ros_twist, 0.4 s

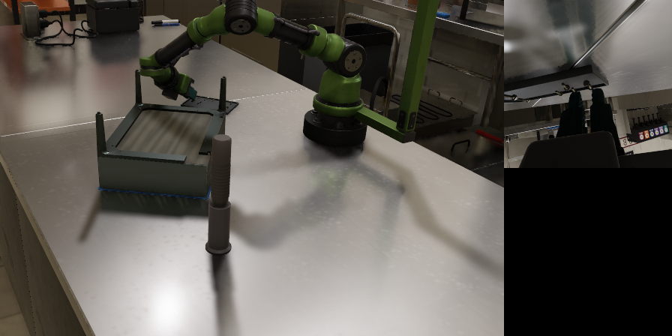R 258 -362 33, -71 -41 -58, 50 -87 0, 10. Camera 977 1098 604, -49 -75 -44, -85 52 5

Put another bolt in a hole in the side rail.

twist: {linear: {x: -0.049, y: -0.021, z: -0.015}, angular: {x: 0.00, y: 0.00, z: 0.02}}
gripper: {position: 0.010}
